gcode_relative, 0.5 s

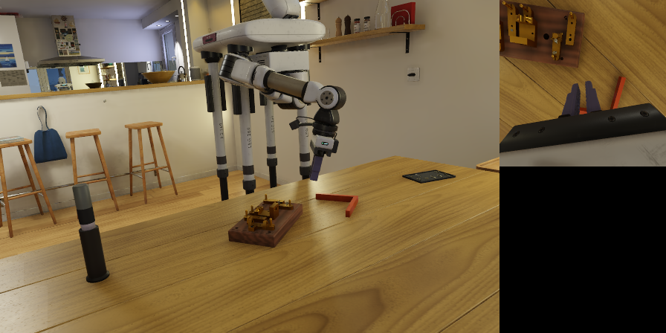R 655 -257 110, -15 -19 -97, -82 58 1, 12. Base. Camera 1423 -922 399, -84 49 -24, 52 85 -7

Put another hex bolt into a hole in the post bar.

G91 G1 X-6.2 Y107.2 Z7.0 A14.4 B-8.1 C24.1 S11.9
